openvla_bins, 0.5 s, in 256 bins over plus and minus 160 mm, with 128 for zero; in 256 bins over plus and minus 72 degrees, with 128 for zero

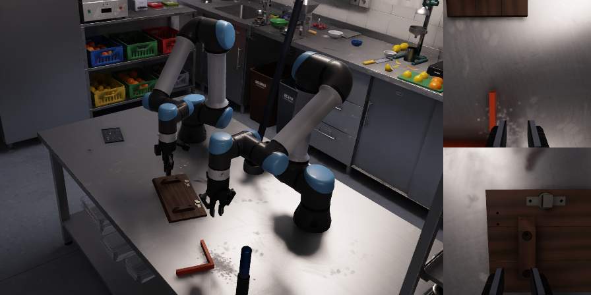R -235 93 1940, -6 87 49, 34 48 -81, 27. L -18 222 1585, -5 87 50, 94 -13 32, 22. Camera 1892, 5 -87 -50

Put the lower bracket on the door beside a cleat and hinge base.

53 101 164 127 138 131 97 128 128 128 128 128 128 65
